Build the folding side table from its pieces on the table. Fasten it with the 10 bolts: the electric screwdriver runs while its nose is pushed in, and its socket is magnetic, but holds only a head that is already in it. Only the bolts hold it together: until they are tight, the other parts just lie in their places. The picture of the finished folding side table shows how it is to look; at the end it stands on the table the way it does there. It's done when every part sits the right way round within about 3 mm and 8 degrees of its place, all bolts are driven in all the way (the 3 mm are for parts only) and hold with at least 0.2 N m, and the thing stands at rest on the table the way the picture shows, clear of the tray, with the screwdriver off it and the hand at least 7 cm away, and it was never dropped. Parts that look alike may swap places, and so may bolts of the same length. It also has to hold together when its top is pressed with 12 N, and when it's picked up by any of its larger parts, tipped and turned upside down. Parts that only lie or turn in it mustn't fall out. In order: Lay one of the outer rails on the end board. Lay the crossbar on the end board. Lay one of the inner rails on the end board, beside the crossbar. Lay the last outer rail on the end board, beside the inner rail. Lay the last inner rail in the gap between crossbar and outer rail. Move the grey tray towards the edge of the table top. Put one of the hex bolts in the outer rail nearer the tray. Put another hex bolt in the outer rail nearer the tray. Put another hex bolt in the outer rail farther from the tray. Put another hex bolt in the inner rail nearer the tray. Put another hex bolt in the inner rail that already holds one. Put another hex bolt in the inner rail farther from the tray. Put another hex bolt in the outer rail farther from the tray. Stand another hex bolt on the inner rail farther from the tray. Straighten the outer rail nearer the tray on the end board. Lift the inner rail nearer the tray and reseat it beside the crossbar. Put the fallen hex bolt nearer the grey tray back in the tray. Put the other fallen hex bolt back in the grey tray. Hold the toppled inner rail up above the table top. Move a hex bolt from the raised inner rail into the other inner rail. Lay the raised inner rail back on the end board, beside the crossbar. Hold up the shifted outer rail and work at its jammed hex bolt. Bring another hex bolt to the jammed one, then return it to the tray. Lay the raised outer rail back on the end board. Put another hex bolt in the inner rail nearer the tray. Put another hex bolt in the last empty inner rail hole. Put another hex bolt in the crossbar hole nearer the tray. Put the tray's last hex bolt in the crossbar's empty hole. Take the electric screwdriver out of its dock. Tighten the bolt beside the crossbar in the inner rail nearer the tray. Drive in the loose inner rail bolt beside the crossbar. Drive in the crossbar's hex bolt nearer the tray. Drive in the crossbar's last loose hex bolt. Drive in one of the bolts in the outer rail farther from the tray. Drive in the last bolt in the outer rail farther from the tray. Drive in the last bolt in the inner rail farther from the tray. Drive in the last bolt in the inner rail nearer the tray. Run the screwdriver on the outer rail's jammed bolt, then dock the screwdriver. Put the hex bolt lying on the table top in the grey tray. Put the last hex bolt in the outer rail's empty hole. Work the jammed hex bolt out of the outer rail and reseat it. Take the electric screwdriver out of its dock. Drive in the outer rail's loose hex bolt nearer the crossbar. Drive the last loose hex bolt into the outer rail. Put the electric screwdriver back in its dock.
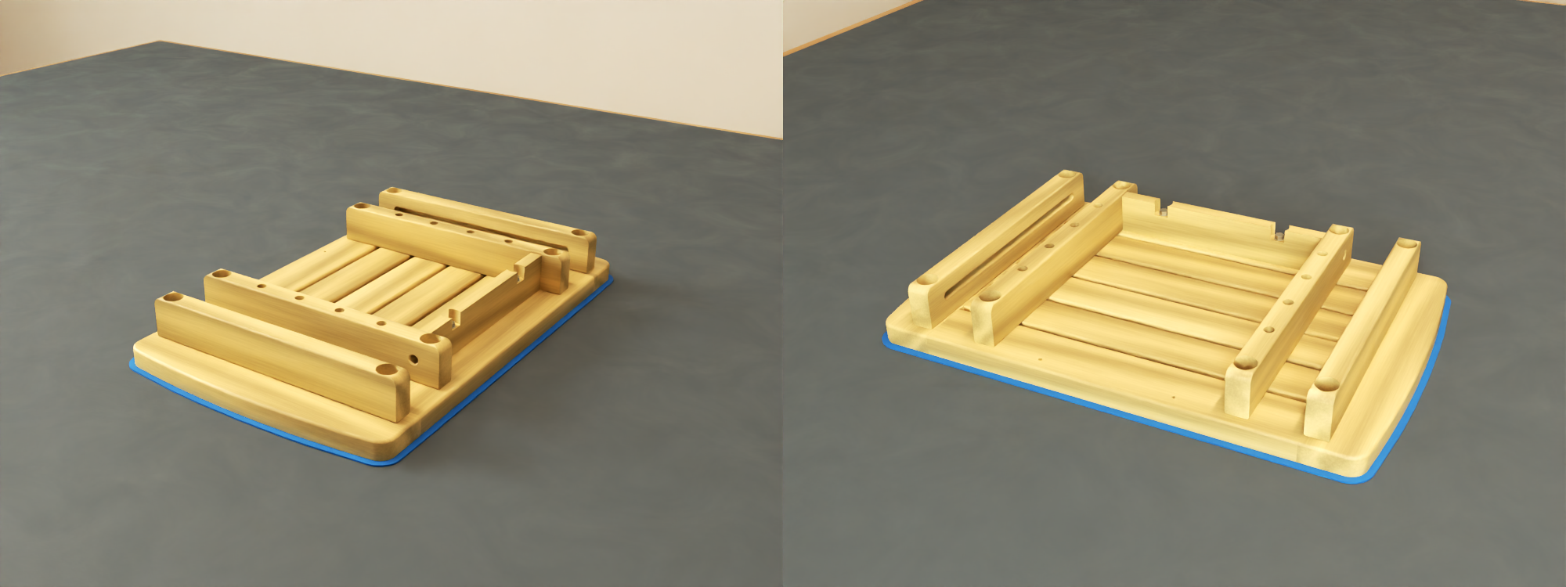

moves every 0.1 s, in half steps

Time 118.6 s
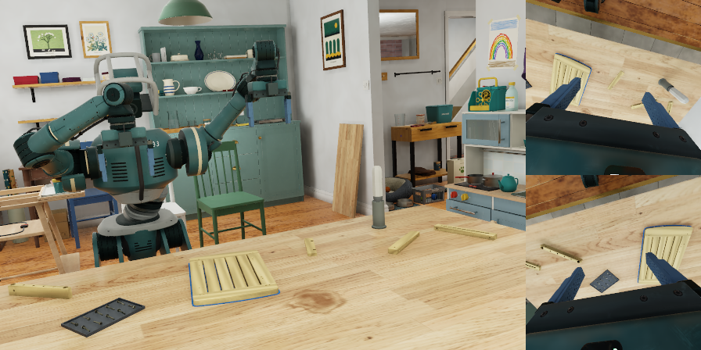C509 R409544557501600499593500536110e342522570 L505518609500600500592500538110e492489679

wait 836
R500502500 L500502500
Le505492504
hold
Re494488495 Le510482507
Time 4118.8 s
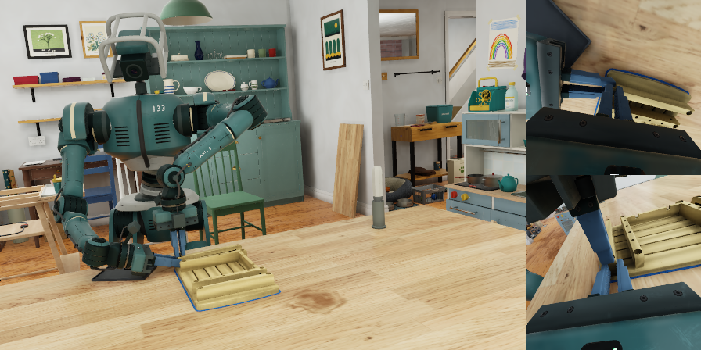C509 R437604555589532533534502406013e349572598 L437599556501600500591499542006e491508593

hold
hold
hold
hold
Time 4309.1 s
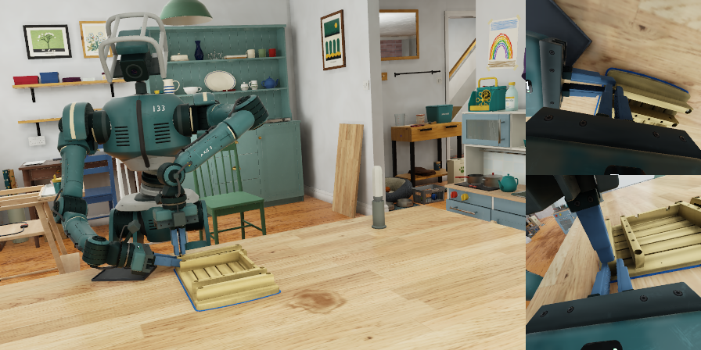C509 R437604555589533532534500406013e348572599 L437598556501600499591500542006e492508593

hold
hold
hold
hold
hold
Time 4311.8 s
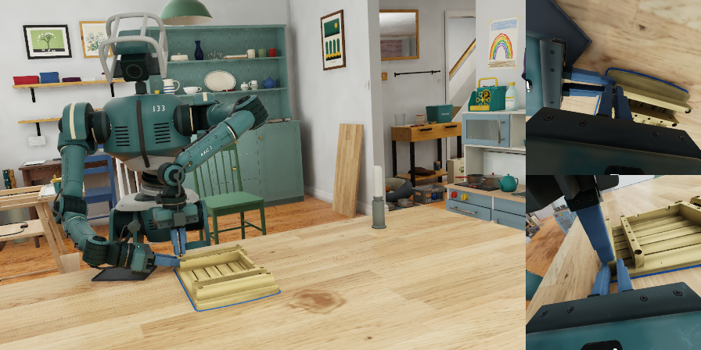C509 R437604555589533532534501406013e348572599 L437598556501600499591500542006e492508593

hold
hold
hold
hold
hold
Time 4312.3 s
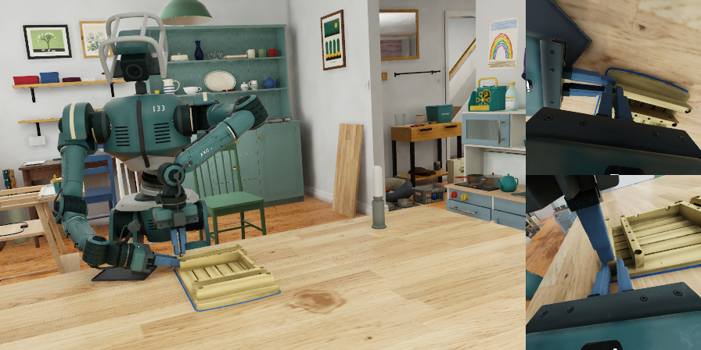C509 R437604555589533532534501406013e348572599 L437598556501600499591500542006e492508593

hold
hold
hold
hold
hold
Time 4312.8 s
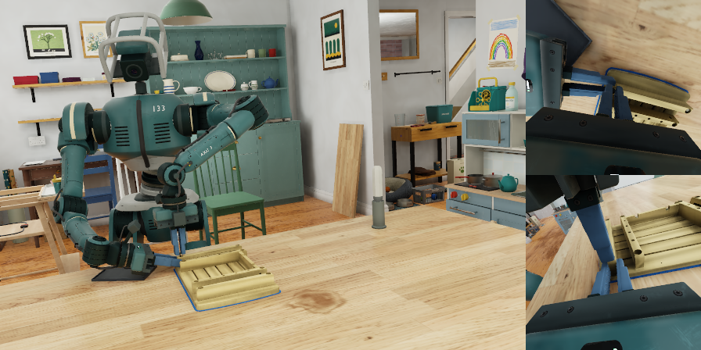C509 R437604555589533532534501406013e348572599 L437598556501600499591500542006e492508593

hold
hold
hold
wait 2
L500494500
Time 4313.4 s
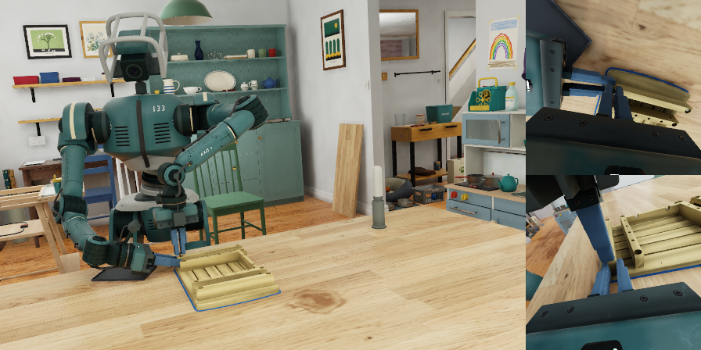C509 R437604555589533532534501406013e348572599 L437598556501600499591500542006e492508593

hold
hold
hold
hold
hold
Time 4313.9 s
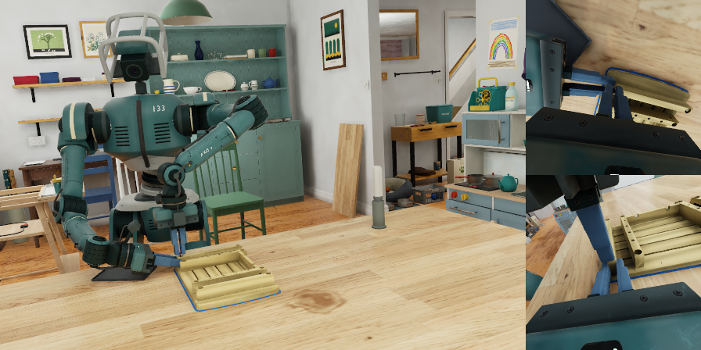C509 R437604555589533532534501406013e348572599 L437598556501600499591500542006e492508593

hold
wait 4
L497492500
hold
hold
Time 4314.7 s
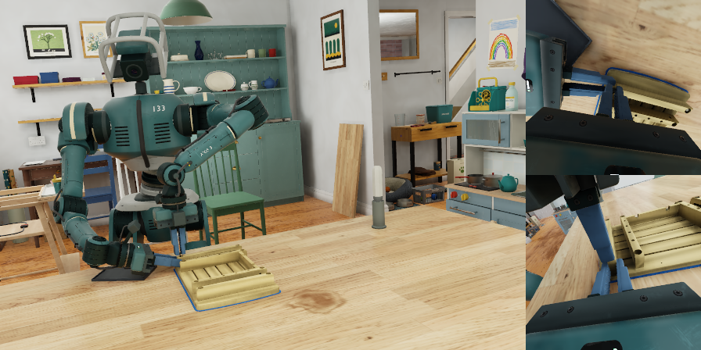C509 R437604555589532532534501406013e348572599 L437597556501600499591499542006e492508593

L500492500502502501500
Le498490499
Re500500500
hold
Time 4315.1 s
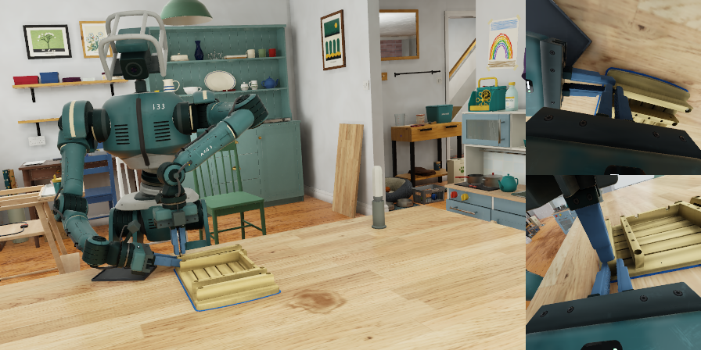C509 R437604555589532532534501406013e349571599 L437597556500600499591500541006e492507593

hold
hold
hold
hold
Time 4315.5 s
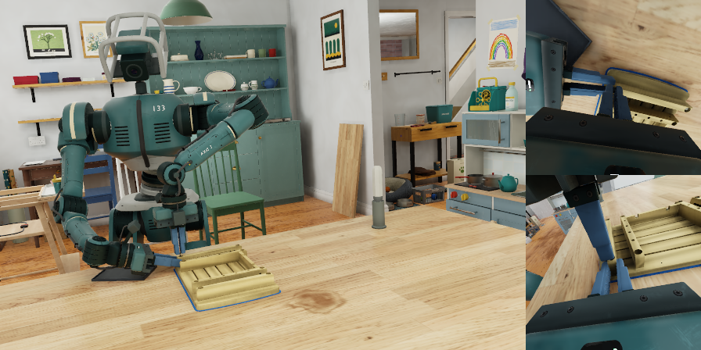C509 R437604555589532532534501406013e348572599 L437597556501600500591500541004e492508593

hold
hold
hold
hold
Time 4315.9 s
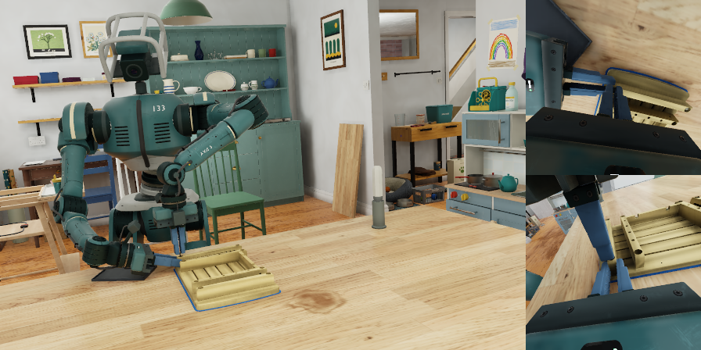C509 R437604555589532532534501406013e348572599 L437597556501600500591500541004e492508593

hold
hold
hold
hold
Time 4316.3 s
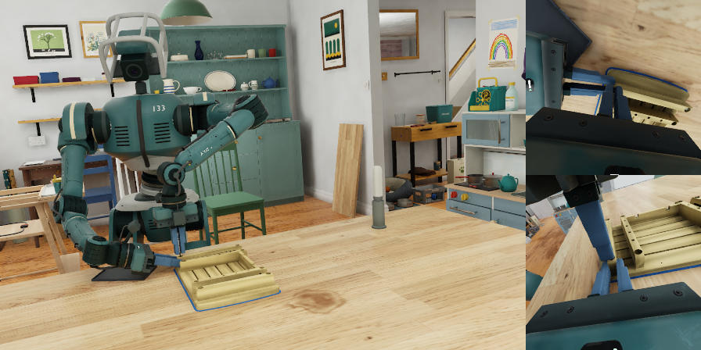C509 R437604555589532532534500406013e348572599 L437597556501600500591500541004e492508593

hold
hold
hold
L500498500
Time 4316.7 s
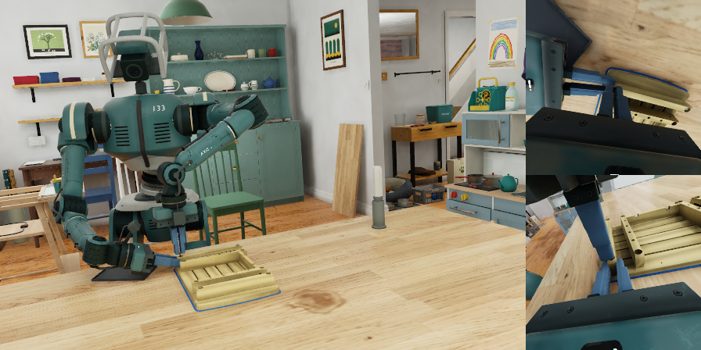C509 R437604555589533532534500406013e348572599 L437597556501600500591500541004e492508593

L499502502
hold
L500504503
L500504503500500500514
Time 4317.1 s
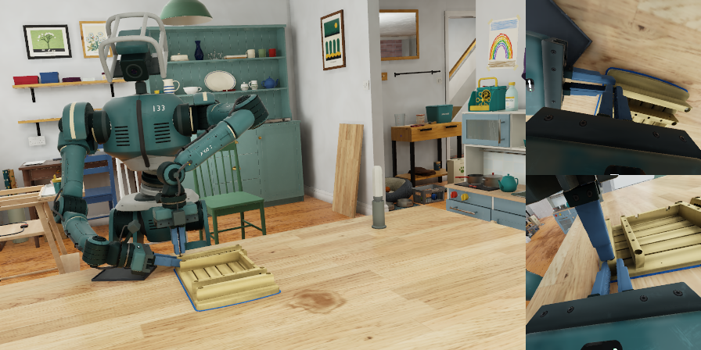C509 R437604555589533532534500406013e348572599 L437597556501600499591500541004e492508593

L500504503500500500506
hold
L501502498
hold
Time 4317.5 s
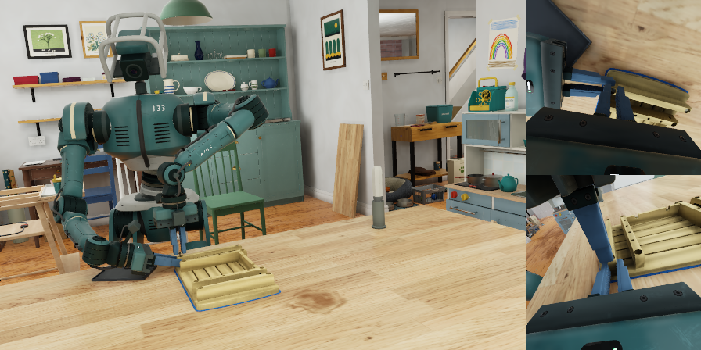C509 R437604555589533532534500406013e348572599 L437597556501600499591500541010e492508593

hold
L500502500
L500506500
L500508500
L501508498
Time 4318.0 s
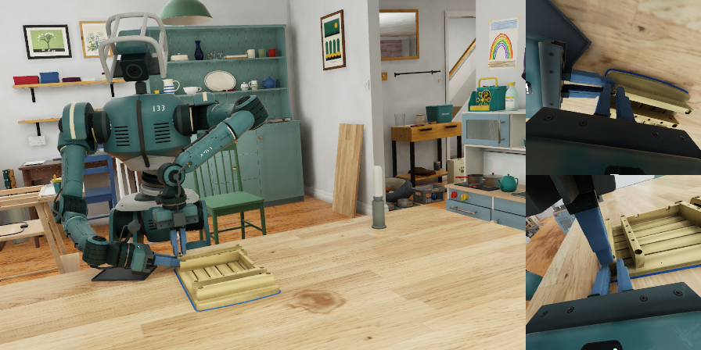C509 R437604555589533532534500406013e348572599 L437598557501600499591500541010e492508593

L501506498
L501506498
hold
L501506498
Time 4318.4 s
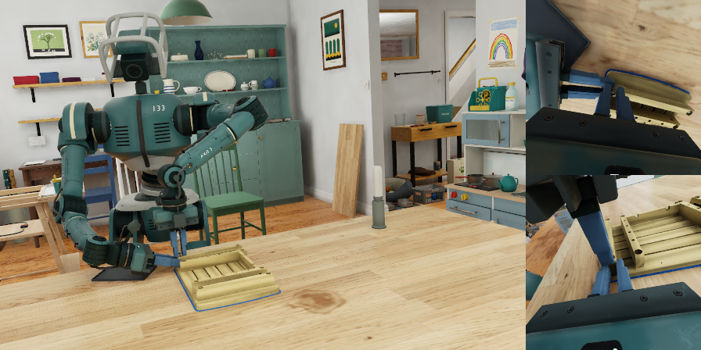C509 R437604555589533532534500406013e348572599 L437599556501600499591500541010e492509593

hold
hold
L501506498502500501489
hold
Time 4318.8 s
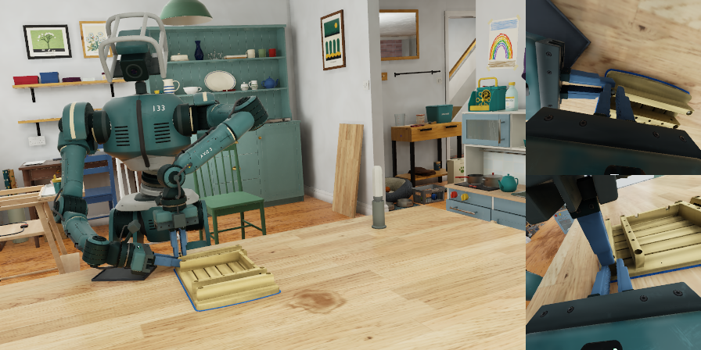C509 R437604555589533532533500406013e348572599 L437599556501600500591499541009e492509593

hold
hold
hold
hold
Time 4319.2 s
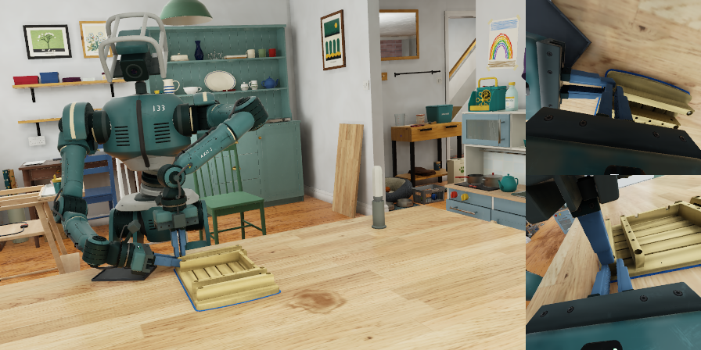C509 R437604555589533532533500406013e348572599 L437599556500600500591500541006e492509593

hold
hold
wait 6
L501504498500500497500
hold
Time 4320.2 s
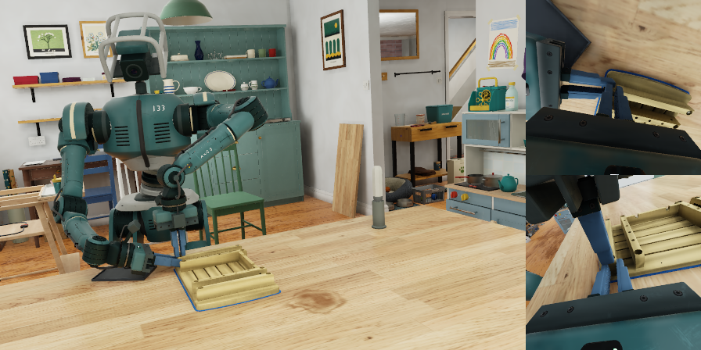C509 R437604555589533532533500406013e348572599 L437599556501600500591499541006e491509593

L501502498
Le494494498
Re500500500 L500500497
L500498497
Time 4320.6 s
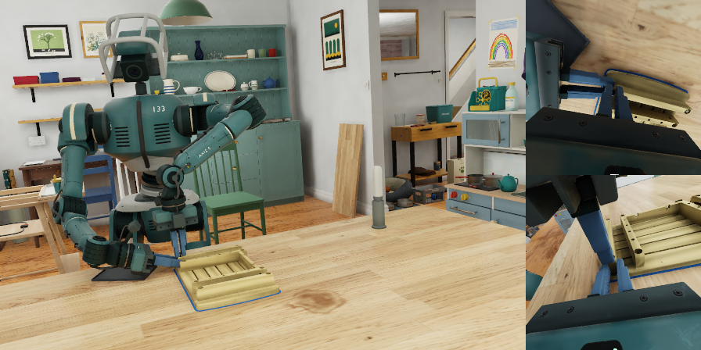C509 R437604555589533532533501406013e348573599 L437599556502600500591498541006e490508593

R496516502
R498516503 L498496499
L498494499
hold
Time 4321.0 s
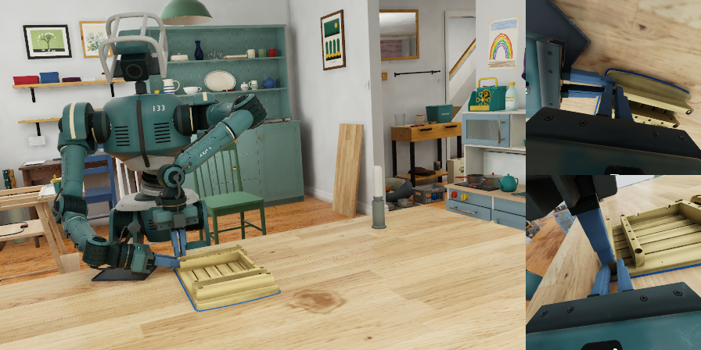C509 R437604555589532532534501406013e348572599 L437599556501600499591499542006e491507593

L498494499
L498494499
hold
hold
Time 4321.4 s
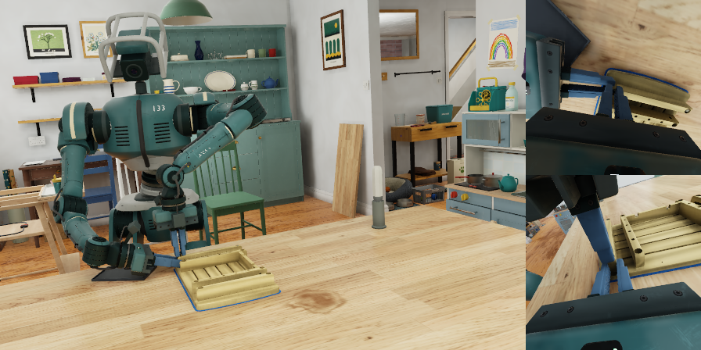C509 R437604555589533532534501406013e348572599 L437598556503600500591497542006e490507593

hold
hold
hold
hold
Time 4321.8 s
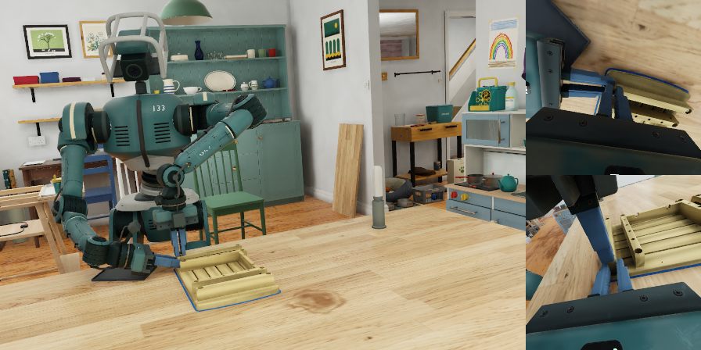C509 R437604555589533532534501406013e348572599 L437598556502600499591499542006e491507593

hold
hold
R498518503 L498494499500498503500
hold
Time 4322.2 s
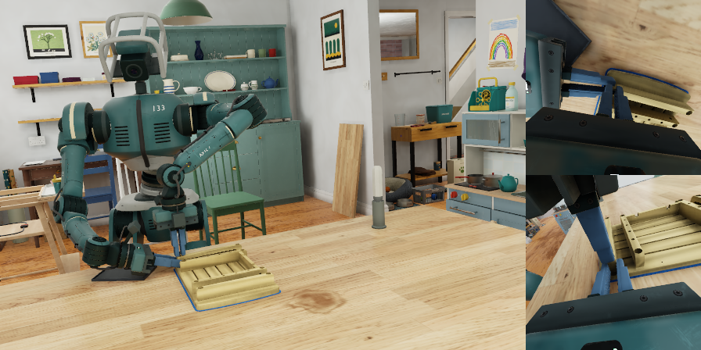C509 R437604555589533532534501406013e348572599 L437598556501600499591499542006e491507593

hold
hold
hold
L500494500
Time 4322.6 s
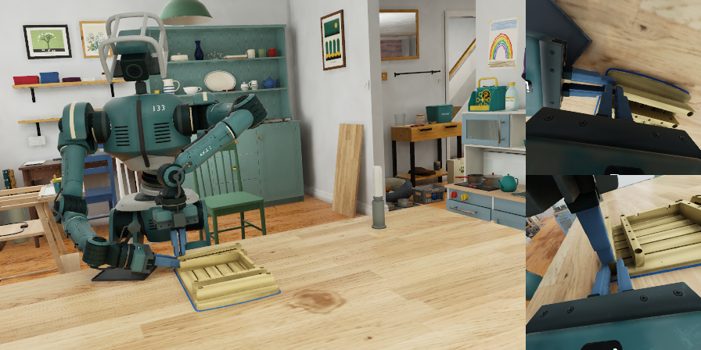C509 R437604555589533532534501406013e348572599 L437598556501600499591500543006e491507593

hold
hold
hold
hold
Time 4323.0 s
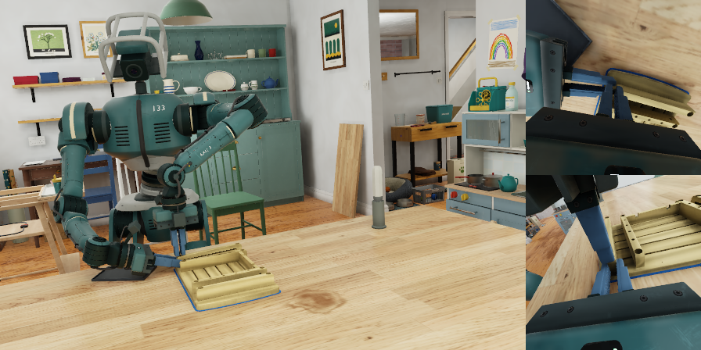C509 R437604555589533532534501406013e348572599 L437598556501600499591499542006e491507593

hold
hold
hold
hold
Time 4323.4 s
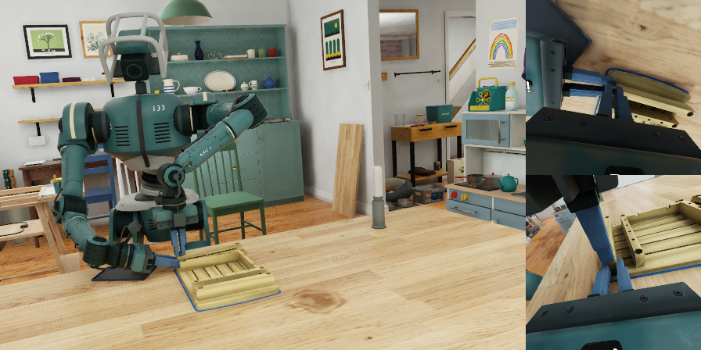C509 R437604555589533532534501406013e348572599 L437598556501600499591500543006e491507593

hold
hold
hold
R496518502
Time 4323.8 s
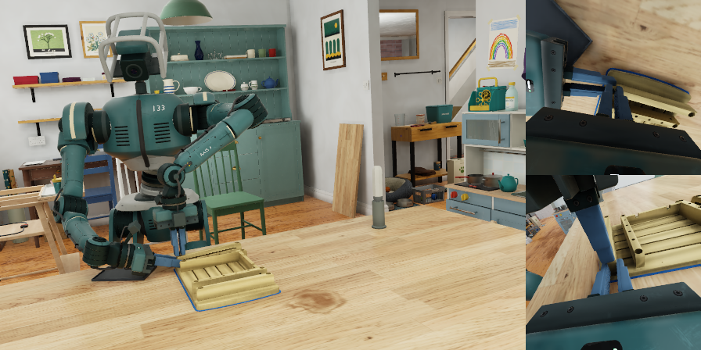C509 R437604555589532532534501406013e348572599 L437598556500600499591501542006e491507593

hold
hold
hold
hold
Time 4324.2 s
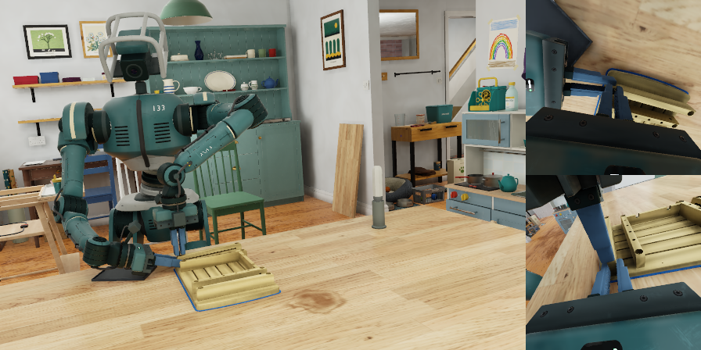C509 R437604555589532532534500406013e348572599 L437598556500600500591500542006e491507593

hold
hold
hold
hold
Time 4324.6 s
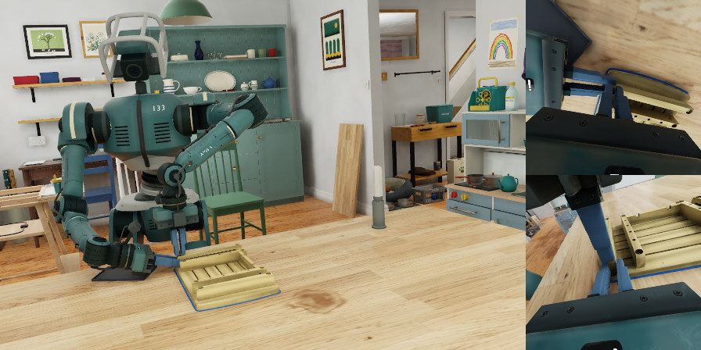C509 R437604555589532532534500406013e348572599 L437598556501600500591500543006e491507593

hold
hold
hold
hold
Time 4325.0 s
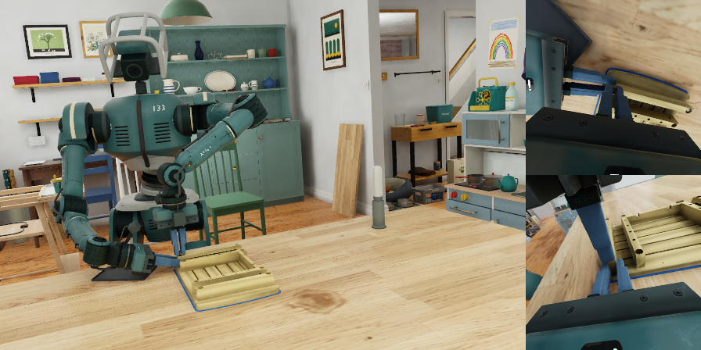C509 R437604555589532532534500406013e348572599 L437598556501600499591500542006e491507593

hold
hold
hold
hold
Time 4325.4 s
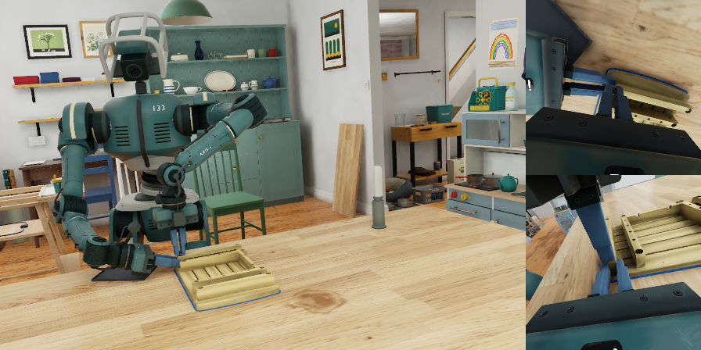C509 R437604555589532532534501406013e348572599 L437598556501600499591500542006e491507593

hold
hold
hold
hold
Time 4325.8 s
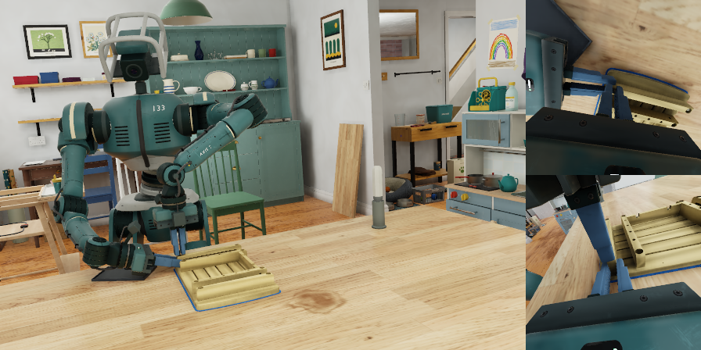C509 R437604555589532532534501406013e348572599 L437598556501600499591500542006e491507593

hold
hold
hold
hold
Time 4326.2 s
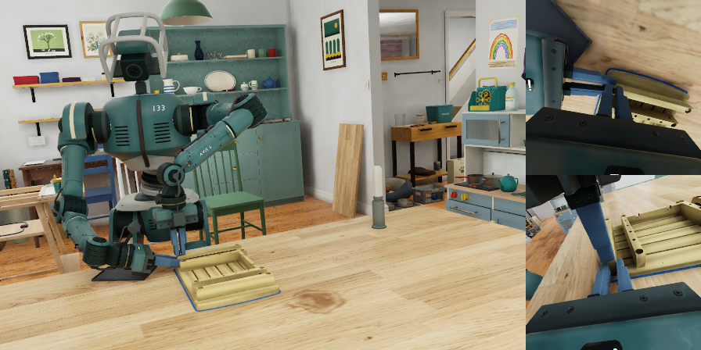C509 R437604555589532532534501406013e348572599 L437598556501600500590499543006e491507593

hold
hold
hold
hold
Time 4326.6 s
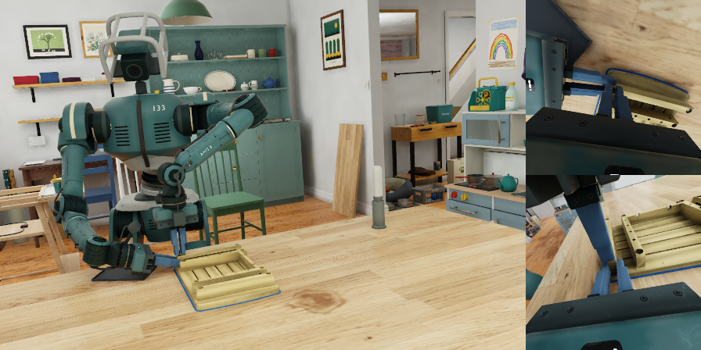C509 R437604555589532533534501406013e348572599 L437598556501600499591500542006e491507593

hold
hold
hold
hold
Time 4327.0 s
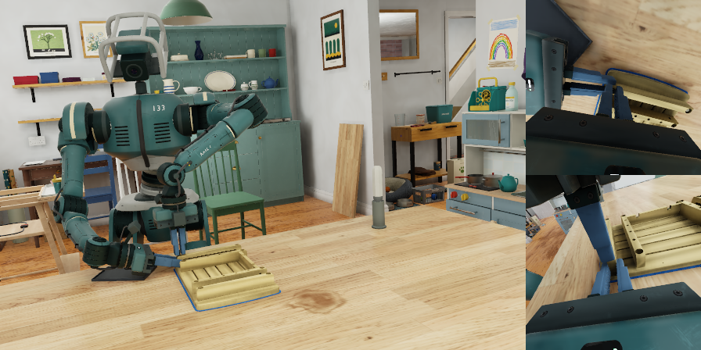C509 R437604555589532533534501406013e348572599 L437598556501600500591499542006e491507593

hold
hold
hold
hold
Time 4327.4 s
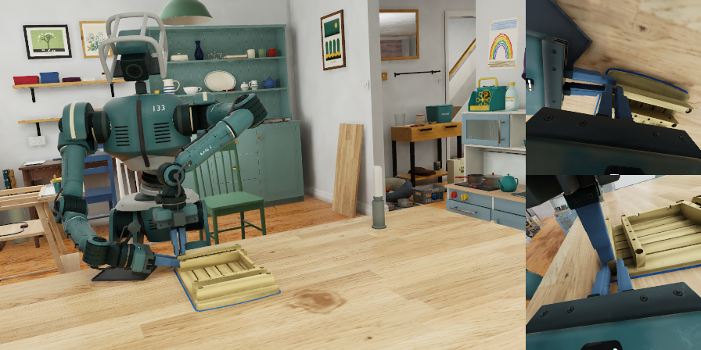C509 R437604555589532533534501406013e348572599 L437598556500600499591500542006e491507593

hold
hold
hold
hold
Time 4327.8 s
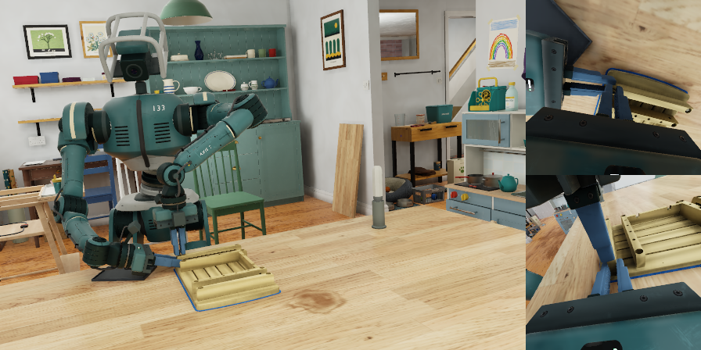C509 R437604555589532533534501406013e348572599 L437598556501600499591500542006e491507593

hold
hold
hold
hold
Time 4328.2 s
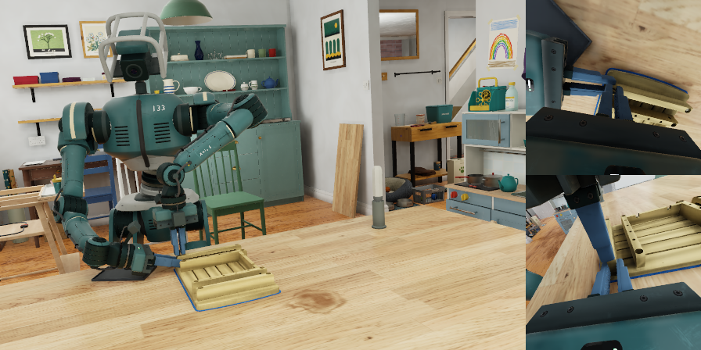C509 R437604555589532532534501406013e348572599 L437598556501600500591499542006e491507593

hold
hold
hold
hold
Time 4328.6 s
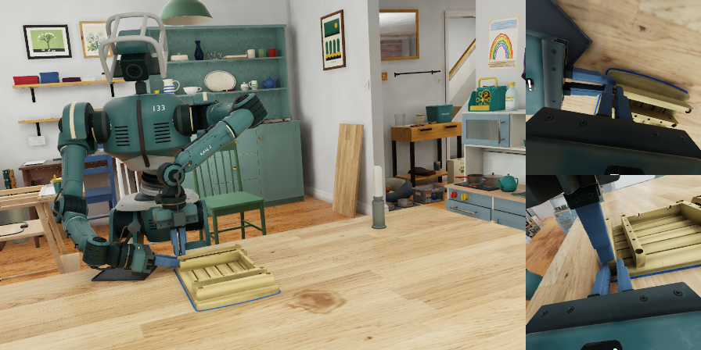C509 R437604555589532532534501406013e348572599 L437598556501600499591500543006e491507593

hold
hold
hold
hold
